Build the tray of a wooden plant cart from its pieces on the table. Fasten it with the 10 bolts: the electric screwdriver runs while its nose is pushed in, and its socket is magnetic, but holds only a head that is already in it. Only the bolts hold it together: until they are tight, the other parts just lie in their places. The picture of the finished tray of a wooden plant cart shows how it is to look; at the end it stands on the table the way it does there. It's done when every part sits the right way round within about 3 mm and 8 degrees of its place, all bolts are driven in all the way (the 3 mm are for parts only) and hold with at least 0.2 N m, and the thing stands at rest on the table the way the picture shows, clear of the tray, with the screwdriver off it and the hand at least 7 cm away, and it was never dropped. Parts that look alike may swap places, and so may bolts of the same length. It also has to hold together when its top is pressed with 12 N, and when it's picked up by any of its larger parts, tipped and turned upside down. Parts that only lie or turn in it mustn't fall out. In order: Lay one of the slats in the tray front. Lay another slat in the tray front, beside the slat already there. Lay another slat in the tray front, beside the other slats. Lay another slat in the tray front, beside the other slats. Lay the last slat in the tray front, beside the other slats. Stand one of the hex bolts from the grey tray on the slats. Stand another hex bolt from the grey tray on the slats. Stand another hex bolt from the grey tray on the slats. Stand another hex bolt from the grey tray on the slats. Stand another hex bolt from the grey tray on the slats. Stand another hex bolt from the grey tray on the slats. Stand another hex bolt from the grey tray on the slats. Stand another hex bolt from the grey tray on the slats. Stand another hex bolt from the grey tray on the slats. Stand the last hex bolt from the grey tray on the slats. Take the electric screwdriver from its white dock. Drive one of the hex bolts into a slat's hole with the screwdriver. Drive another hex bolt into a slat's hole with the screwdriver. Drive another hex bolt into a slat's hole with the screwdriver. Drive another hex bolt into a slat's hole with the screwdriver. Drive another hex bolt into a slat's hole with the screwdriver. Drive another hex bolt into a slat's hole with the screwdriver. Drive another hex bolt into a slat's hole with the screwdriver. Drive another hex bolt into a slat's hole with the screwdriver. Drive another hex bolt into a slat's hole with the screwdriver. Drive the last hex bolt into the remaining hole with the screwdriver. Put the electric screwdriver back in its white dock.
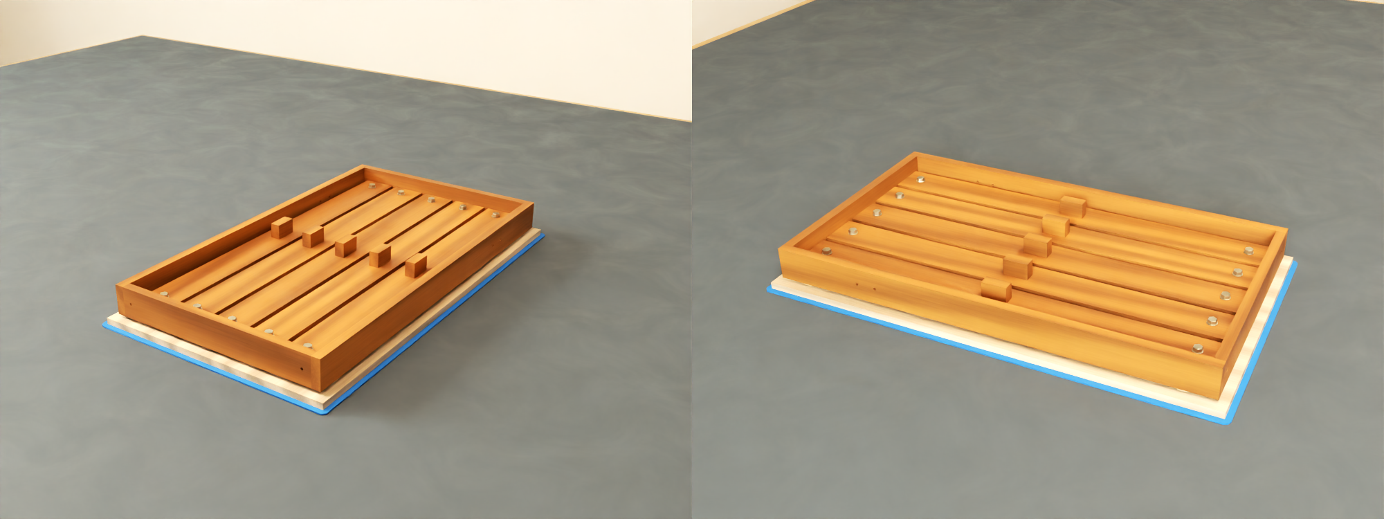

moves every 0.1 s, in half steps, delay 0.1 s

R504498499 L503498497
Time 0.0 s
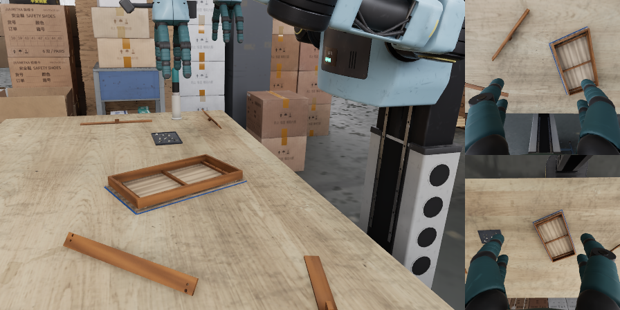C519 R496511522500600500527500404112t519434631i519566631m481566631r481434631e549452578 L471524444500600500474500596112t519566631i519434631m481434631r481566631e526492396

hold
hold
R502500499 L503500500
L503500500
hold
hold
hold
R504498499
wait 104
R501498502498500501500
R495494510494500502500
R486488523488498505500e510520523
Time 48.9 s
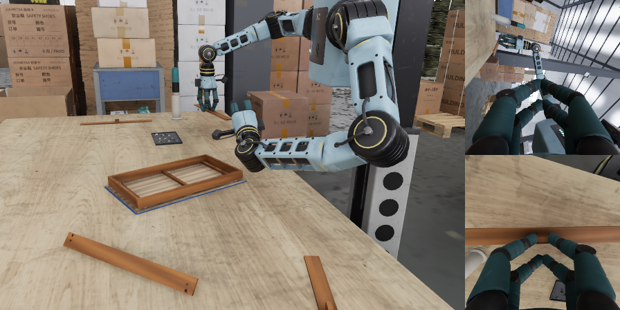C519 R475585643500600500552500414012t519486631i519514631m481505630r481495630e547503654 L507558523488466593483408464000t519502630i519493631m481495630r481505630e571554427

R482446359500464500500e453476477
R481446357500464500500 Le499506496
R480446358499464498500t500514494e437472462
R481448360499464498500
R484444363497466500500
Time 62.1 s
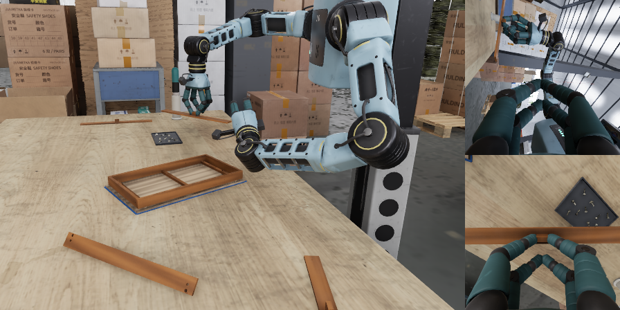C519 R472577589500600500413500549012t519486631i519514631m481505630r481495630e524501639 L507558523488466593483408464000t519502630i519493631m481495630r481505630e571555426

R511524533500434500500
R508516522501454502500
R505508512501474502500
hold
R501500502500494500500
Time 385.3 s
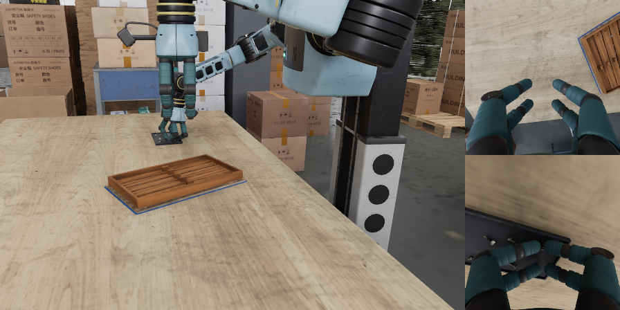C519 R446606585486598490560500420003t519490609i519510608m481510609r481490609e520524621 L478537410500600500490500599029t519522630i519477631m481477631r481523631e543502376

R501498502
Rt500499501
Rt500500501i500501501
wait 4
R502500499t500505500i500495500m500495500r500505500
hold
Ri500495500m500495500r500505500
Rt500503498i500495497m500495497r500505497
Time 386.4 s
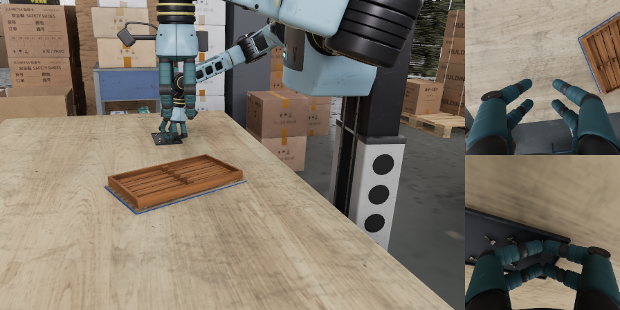C519 R446606585486598490560500420000t519494609i519507609m481507609r481493609e520524621 L478537410500600500490500599029t519522630i519477631m481477631r481523631e543502376

Rt500507494i500489491m500490491r500510491
Rt500505496i500492494m500491493r500509493
Rt500506496i500492494
R503496500i500491493m500491493r500509493
R503494500t500506495
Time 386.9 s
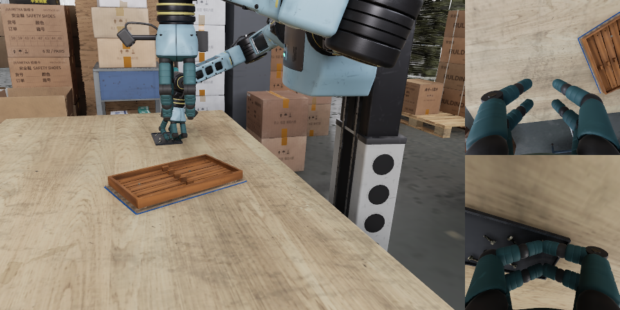C519 R446606585486598490560500420000t519495609i519505609m481505608r481495608e519524621 L478537410500600500490500599029t519522630i519477631m481477631r481523631e543502376

R500490500i500490492m500490492r500510492
R500486500t500507495
R499480498t500507494i500489491m500489491r500511491
R497476497t500508494
R496472495t500508493i500488489m500488490r500512490
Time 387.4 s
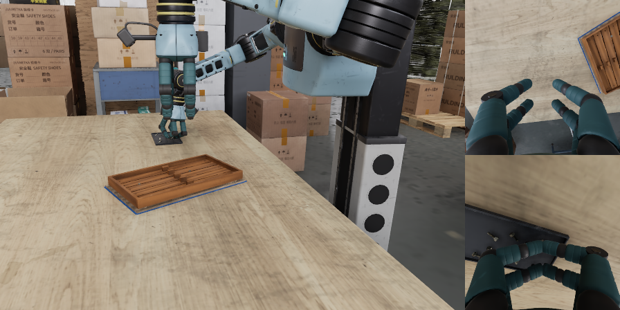C519 R446603585486598490560500420000t519495609i519505609m481505608r481495608e520523622 L478537410500600500490500599029t519522630i519477631m481477631r481523631e543502376

R499474496
Ri500487489m500487489r500513489
Rt500509492i500486488
hold
hold
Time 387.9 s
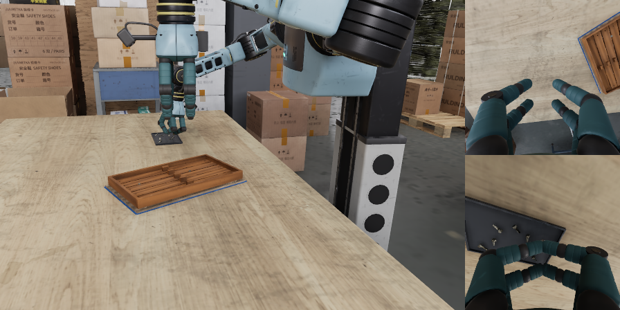C519 R445600585486598490560500420000t519495609i519505609m481505608r481495608e520522622 L478537410500600500490500599029t519522630i519477631m481477631r481523631e543502376

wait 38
R502496496
R501492489
R499484474
R500478460
R500474439
R500472418
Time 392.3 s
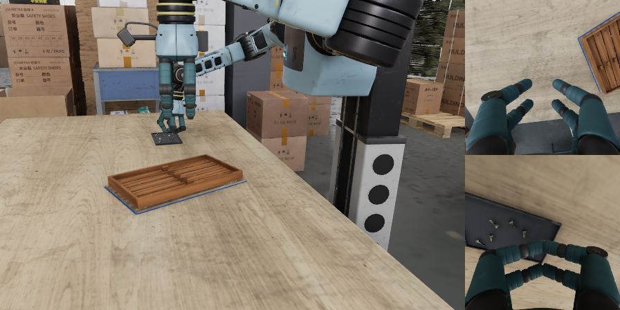C519 R445598582486598490560500420000t519495609i519505609m481505608r481495608e519523622 L478537410500600500490500599029t519522630i519477631m481477631r481523631e543502376

R500474399
R500480388
R502486378
R504492374
R504496368499498498500
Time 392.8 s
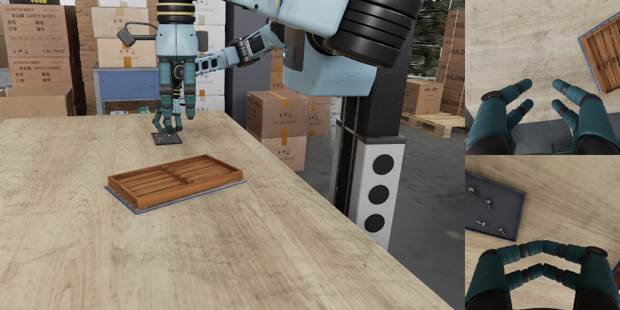C519 R444594563486598490560500420000t519495609i519505609m481505608r481495608e512528616 L478537410500600500490500599029t519522630i519477631m481477631r481523631e543502376

R503500370
R503502370
R501502371498498501500
R501498371
R503496367
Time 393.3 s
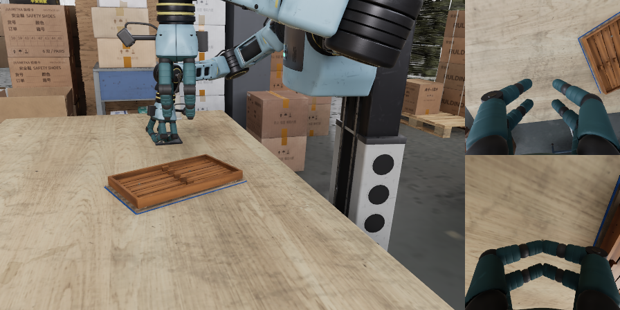C519 R444594538487599489561500420000t519496609i519505609m481505608r481495608e502537602 L478537410500600500490500599029t519522630i519477631m481477631r481523631e543502376

R502492368
R503492373
R501490374498498501500
R500494372
R500494372
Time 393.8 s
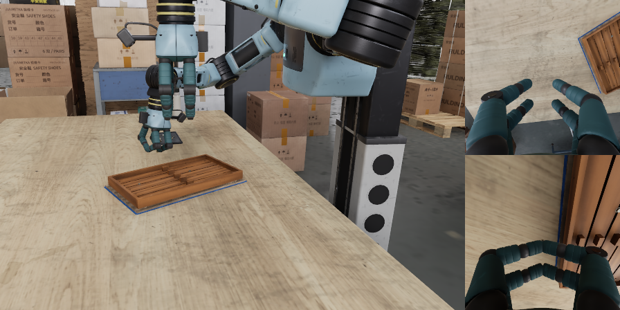C519 R444593512487599489561500421000t519496609i519505609m481505608r481495608e492542583 L478537410500600500490500599029t519522630i519477631m481477631r481523631e543502376

R500496375
R501500382
R500504391
R501510406498498501500
R501512428
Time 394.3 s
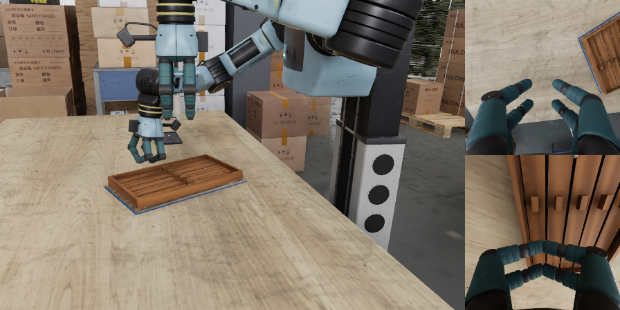C519 R443593488487599489562499421000t519496609i519505609m481505608r481495608e487542561 L478537410500600500490500599029t519522630i519477631m481477631r481523631e543502376

R502512451
R502512472
hold
hold
R501502502
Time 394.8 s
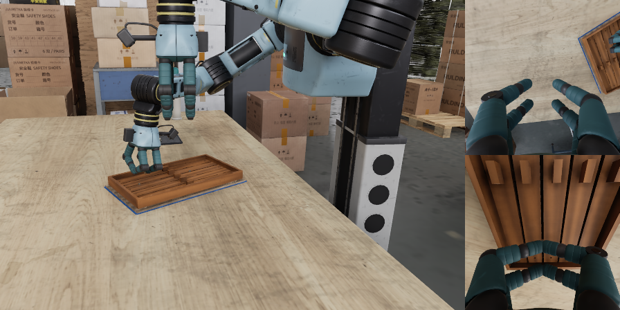C519 R442595477487598489562499422000t519496609i519505609m481505608r481495608e487540551 L478537410500600500490500599029t519522630i519477631m481477631r481523631e543502376

hold
R501500502
hold
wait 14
R503506503501500502500
R504514505
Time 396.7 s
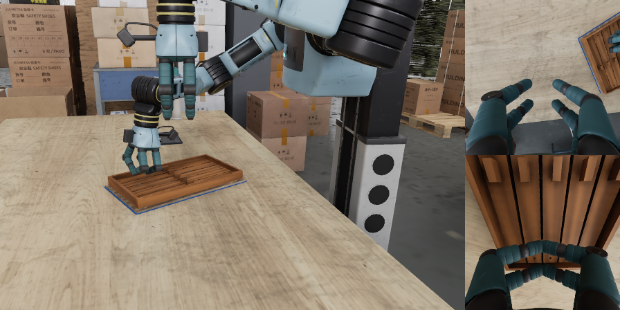C519 R442596477487598488562499422000t519496609i519505609m481505608r481495608e487541551 L478537410500600500490500599029t519522630i519477631m481477631r481523631e543502376

R504520505
R503522503
R503518503
R503514503
hold
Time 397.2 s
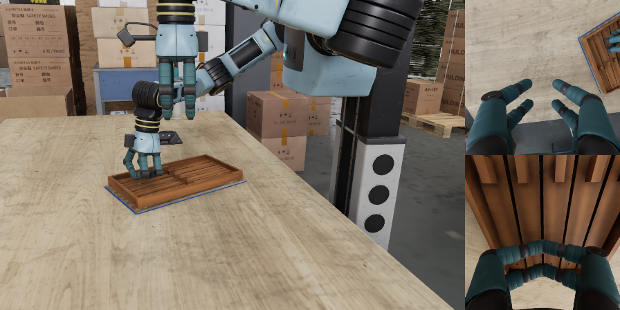C519 R443599478486598489562500422000t519496609i519505609m481505608r481495608e488542551 L478537410500600500490500599029t519522630i519477631m481477631r481523631e543502376

R503506500500500500500
hold
hold
hold
R503498503
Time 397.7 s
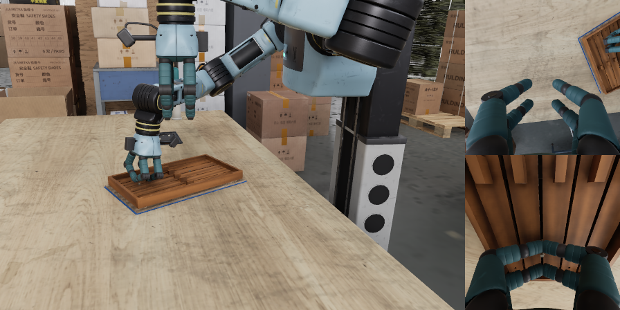C519 R443601477486598489562500422000t519496609i519505609m481505608r481495608e488542550 L478537410500600500490500599029t519522630i519477631m481477631r481523631e543502376

hold
hold
hold
hold
hold
hold
R500498503
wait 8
Rt500506495i500491492m500491493r500509493
Rt500501499i500498498m500498498r500502498
Rt500498500i500502500m500502500r500498500
Rt500496500i500504500m500504500r500496500
Rt500493500i500507500m500506500r500494500
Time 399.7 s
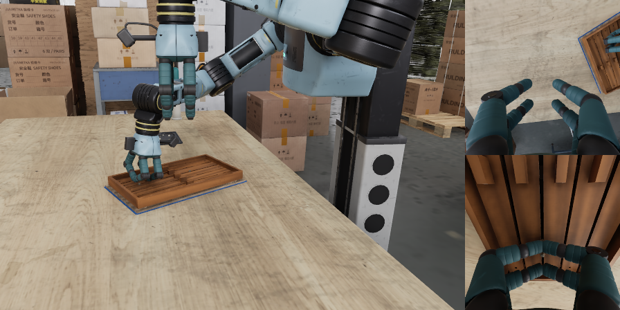C519 R443601478486598489562500422000t519495609i519505608m481506609r481494609e488542551 L478537410500600500490500599029t519522630i519477631m481477631r481523631e543502376

Rt500494500
hold
hold
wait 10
R501494502
R501486502
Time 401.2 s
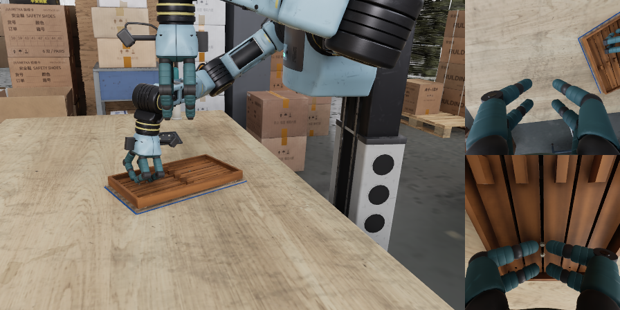C519 R443601478486598489562500422008t519488609i519512609m481512609r481488609e488542551 L478537410500600500490500599029t519522630i519477631m481477631r481523631e543502376

R498476501
R497468500
R496464498
R495466497
R497476497
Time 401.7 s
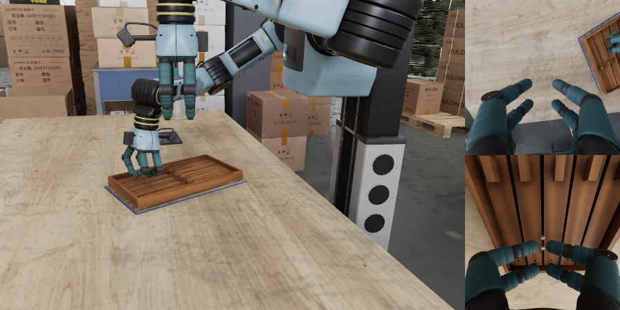C519 R442597477486598489562500422008t519488609i519512609m481512609r481488609e487541551 L478537410500600500490500599029t519522630i519477631m481477631r481523631e543502376

R499486498
hold
hold
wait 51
R502498509
R502496520
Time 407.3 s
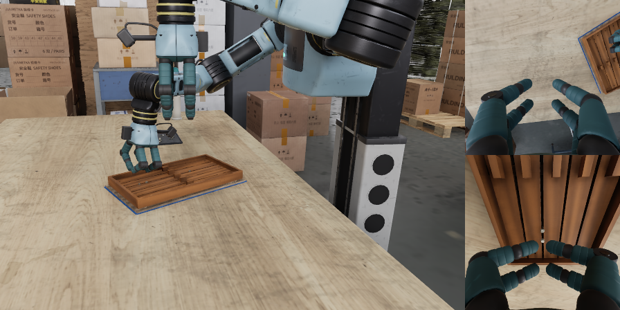C519 R441594477486598489562500422008t519488609i519512609m481512609r481488609e487539550 L478537410500600500490500599029t519522630i519477631m481477631r481523631e543502376

R500494543t500501499i500499499m500498499r500502499
R499492572t500504497i500494496m500494496r500506496
R500492601500496500500t500507495i500489492m500489492r500511492
R499494623502492499500t500509494i500487490m500487490r500513490
R498496637502486499500t500506497i500491494m500491494r500509494
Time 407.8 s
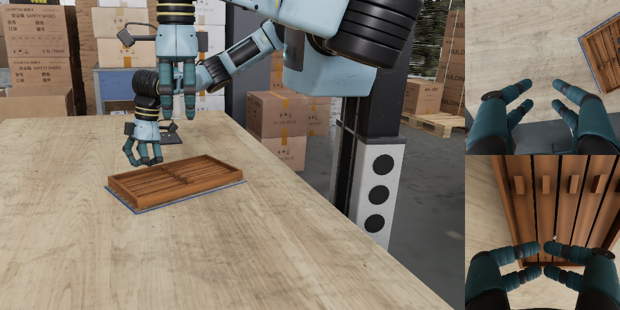C519 R441593485486598489563500422000t519491606i519507605m481507605r481493605e487541559 L478537410500600500490500599029t519522630i519477631m481477631r481523631e543502376

R498500643502478499500t500497505i500505506m500504505r500495505
R497502646502472499500t500496504r500495505
R499506647503470497500t500497503
R497508649503468497500
R499510650502468499500
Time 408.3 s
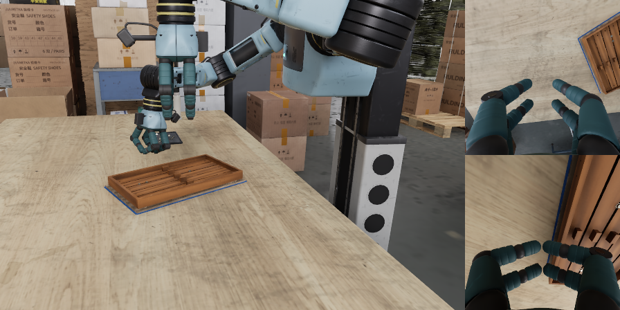C519 R441593512488598488573501431002t519490609i519509609m481509608r481491608e491540583 L478537410500600500490500599029t519522630i519477631m481477631r481523631e543502376

R499508650502466499500i500501500m500501500
R499504644502468499500
R499504642502468499500
R501504640500468500500
R500506643500468500500
